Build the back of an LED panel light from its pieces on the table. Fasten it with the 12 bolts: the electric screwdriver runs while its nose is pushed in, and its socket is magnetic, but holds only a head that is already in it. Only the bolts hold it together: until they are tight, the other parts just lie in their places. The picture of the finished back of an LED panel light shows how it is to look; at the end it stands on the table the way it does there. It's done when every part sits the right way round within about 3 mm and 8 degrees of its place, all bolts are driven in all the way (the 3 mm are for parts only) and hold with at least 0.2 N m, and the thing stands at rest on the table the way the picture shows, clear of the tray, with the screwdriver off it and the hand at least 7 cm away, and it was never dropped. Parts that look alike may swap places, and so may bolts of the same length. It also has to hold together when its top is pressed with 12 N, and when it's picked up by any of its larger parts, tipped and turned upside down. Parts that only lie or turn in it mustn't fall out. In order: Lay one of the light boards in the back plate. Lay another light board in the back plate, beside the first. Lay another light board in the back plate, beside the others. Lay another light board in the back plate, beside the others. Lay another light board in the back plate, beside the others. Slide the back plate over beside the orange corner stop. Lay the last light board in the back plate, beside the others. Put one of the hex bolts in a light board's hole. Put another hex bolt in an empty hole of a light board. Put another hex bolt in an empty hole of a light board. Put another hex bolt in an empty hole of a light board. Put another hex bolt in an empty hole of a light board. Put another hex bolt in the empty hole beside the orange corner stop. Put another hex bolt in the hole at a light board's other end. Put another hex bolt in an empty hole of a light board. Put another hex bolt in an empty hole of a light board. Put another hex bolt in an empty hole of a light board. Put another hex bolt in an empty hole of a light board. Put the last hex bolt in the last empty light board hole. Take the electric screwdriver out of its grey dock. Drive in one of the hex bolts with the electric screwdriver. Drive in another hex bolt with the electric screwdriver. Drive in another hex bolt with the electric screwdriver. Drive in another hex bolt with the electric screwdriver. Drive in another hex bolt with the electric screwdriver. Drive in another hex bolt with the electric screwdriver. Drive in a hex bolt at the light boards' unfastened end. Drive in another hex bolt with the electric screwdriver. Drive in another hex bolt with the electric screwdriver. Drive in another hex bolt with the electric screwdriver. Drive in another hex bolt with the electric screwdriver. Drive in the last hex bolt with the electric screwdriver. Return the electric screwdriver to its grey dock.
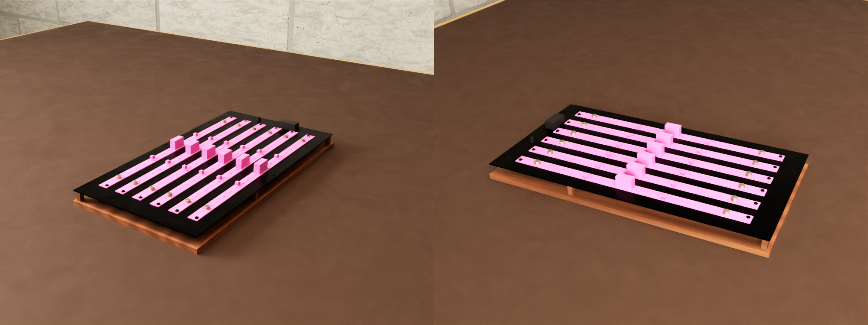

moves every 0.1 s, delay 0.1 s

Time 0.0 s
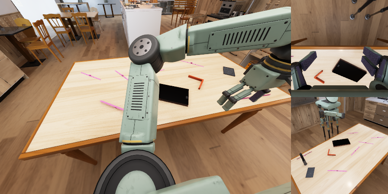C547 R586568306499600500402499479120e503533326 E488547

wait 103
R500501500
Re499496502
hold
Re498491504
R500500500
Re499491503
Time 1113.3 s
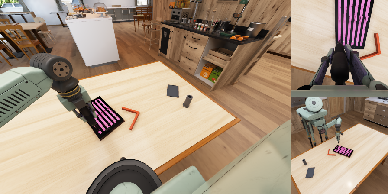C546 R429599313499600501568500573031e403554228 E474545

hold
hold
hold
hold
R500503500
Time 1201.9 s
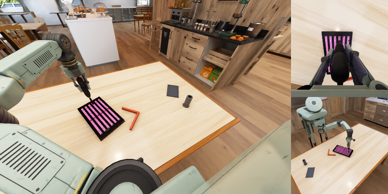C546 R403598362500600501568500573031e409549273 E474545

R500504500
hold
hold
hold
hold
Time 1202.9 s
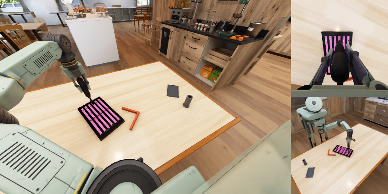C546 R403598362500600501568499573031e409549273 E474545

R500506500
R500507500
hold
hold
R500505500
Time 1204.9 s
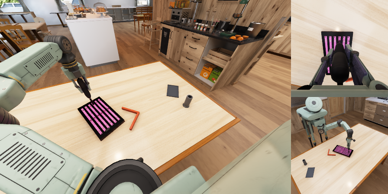C546 R403599362500600501568499573031e408549272 E474545

hold
hold
hold
hold
hold
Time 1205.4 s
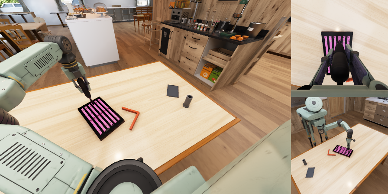C546 R403599362500600501568499573031e408549273 E474545

hold
hold
hold
hold
hold
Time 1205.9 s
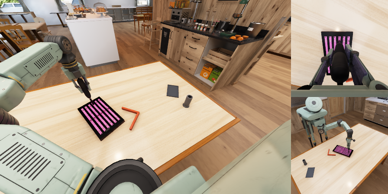C546 R403599362500600501568499573031e408549273 E474545

hold
hold
hold
hold
hold
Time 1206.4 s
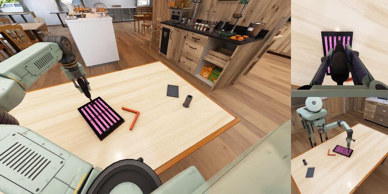C546 R403599362500600501568499573031e408549273 E474545

hold
hold
hold
hold
hold
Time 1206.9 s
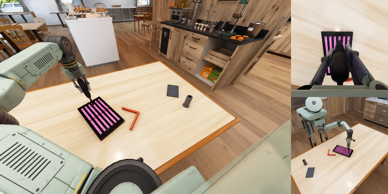C546 R403599362500600501568499573031e408549273 E474545

hold
hold
hold
hold
hold
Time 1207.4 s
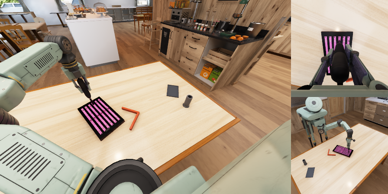C546 R403599362500600501568499573031e408549273 E474545

hold
hold
hold
hold
hold
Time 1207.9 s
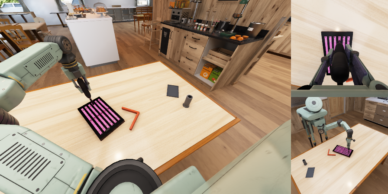C546 R403599362500600501568499573031e408549273 E474545

hold
hold
hold
hold
hold
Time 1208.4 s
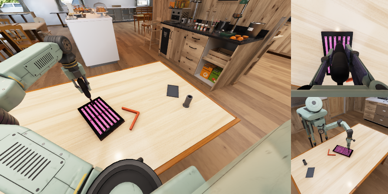C546 R403599362500600501568499573031e408549273 E474545

R499504500
R499503500
R500500501
R503499504497500502500
R508499509493500506500
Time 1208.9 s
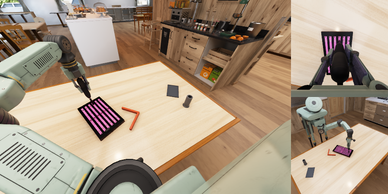C546 R403599363500600500568500573031e409549275 E474545

R513501514490500509500
R517503517487500512500
R518505518486500513500
R518507518486500513500
R515505515488500511500
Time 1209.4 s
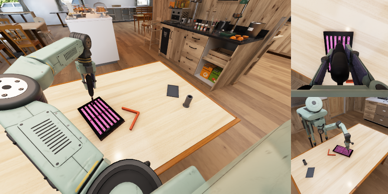C546 R411600371479595478565530570031e423547297 E474545

R511500510493500506500
R505494503500500500500
R499489495507500494500
R494488487513500488500
R490489482517500484500
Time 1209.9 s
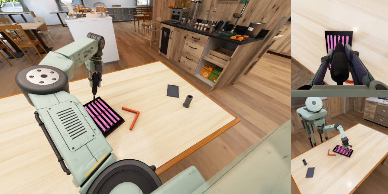C546 R414599373477595476565533569031e422546295 E474545

R490492482517500484500
R492495485514500486500
R495497490509500490500
R498498495
R500499499501500499500
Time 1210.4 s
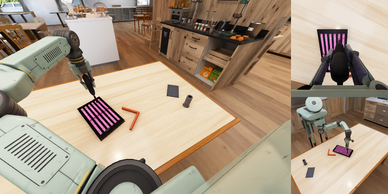C546 R410596365500600500568500573031e411547276 E474545

hold
hold
hold
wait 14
R498499501
R497499502
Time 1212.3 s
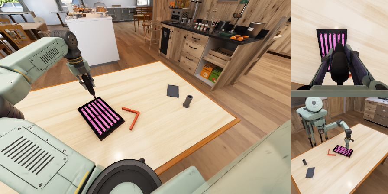C546 R410596365500600500568499573031e411547276 E474545

R496500502
R495500502
R496500502
R498499501
R499499500
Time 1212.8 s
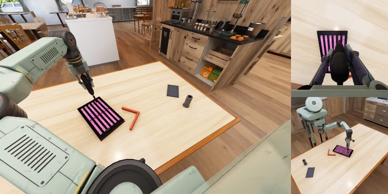C546 R408596367500600500568499573031e411548277 E474545

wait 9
R500499500
R500500501
R500500500
R499500499
R499500499
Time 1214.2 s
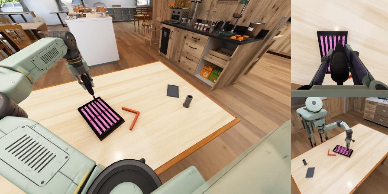C546 R407597367500600500568499573031e411548277 E474545

R500501499
hold
hold
hold
hold
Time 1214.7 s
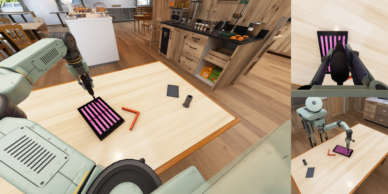C546 R407597366500600500568499573031e411548277 E474545

hold
hold
hold
hold
hold
